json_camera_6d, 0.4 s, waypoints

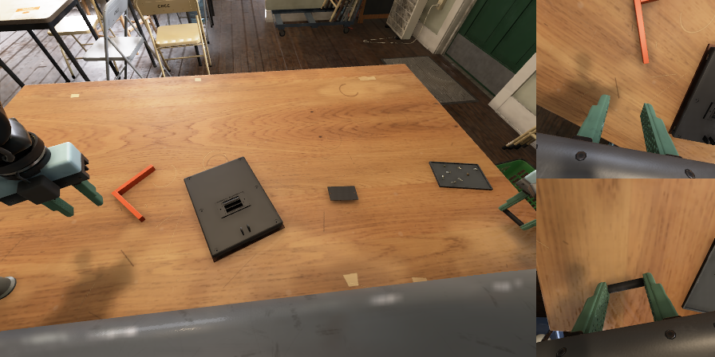R 594 88 542, 0 59 81, -38 -75 54, 44. L -352 48 430, 0 59 81, 89 -37 27, 40. Base. Head -6 54. Camera 559, 0 -59 -81
{"right": {"position": [0.594, 0.088, 0.542], "rotation": [-0.925, 0.304, -0.228, -0.380, -0.748, 0.545], "gripper": 0.044}, "left": {"position": [-0.352, 0.048, 0.430], "rotation": [-0.459, -0.720, 0.521, 0.889, -0.373, 0.268], "gripper": 0.040}, "base": [0.000, 0.000, 0.000], "head": [-0.105, 0.944]}

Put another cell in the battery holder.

{"right": {"position": [0.524, 0.072, 0.526], "rotation": [-0.972, 0.188, -0.142, -0.235, -0.782, 0.576], "gripper": 0.034}, "left": {"position": [-0.352, 0.048, 0.430], "rotation": [-0.459, -0.720, 0.521, 0.889, -0.373, 0.268], "gripper": 0.040}, "base": [0.000, 0.000, 0.000], "head": [-0.105, 0.944]}
